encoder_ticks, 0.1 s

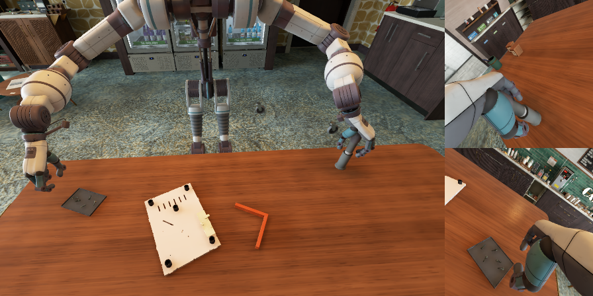R joints 10 65 -9 96 57 -48 12, 606 -583 879, 0 1 -100, 100 0 0, 20, tips 24 30 133, 25 87 135, 9 54 92. L joints 0 69 -6 108 31 -79 84, 499 626 872, -8 -5 -100, -49 -87 8, 56, tips 21 -21 153, 34 -97 155, 9 -98 154. Torso joints 555. Base. Camera 1112 38 1487, -73 3 -68, 5 100 -2
2164,2783,1948,3138,2694,1498,2184,20,24,30,133,25,87,135,9,54,92,2049,2829,1975,3272,2406,1151,3005,56,21,-21,153,34,-97,155,9,-98,154,555,0,0,2048

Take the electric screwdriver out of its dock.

2163,2783,1949,3139,2694,1498,2184,20,24,29,133,24,87,135,9,54,92,2047,2831,1977,3274,2408,1150,3006,48,21,-25,153,34,-92,155,9,-94,154,555,0,0,2048
